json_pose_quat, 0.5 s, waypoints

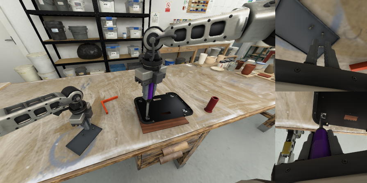R 404 -184 241, 0 1 -100, 26 -97 -1, 29. L 505 116 41, 1 1 -100, 95 -30 1, 15. Base. Head -20 35. Camera 123 -30 481, 77 -28 -57, -34 -94 0
{"right": {"position": [0.404, -0.184, 0.241], "rotation": [0.003, -0.991, -0.131, -0.001], "gripper": 0.029}, "left": {"position": [0.505, 0.116, 0.041], "rotation": [0.001, -0.805, -0.593, -0.009], "gripper": 0.015}, "base": [0.000, 0.000, 0.000], "head": [-0.351, 0.612]}

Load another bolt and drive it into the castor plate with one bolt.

{"right": {"position": [0.404, -0.184, 0.242], "gripper": 0.000}, "left": {"position": [0.507, 0.119, 0.039], "rotation": [0.001, -0.785, -0.619, 0.001]}, "head": [-0.349, 0.612]}
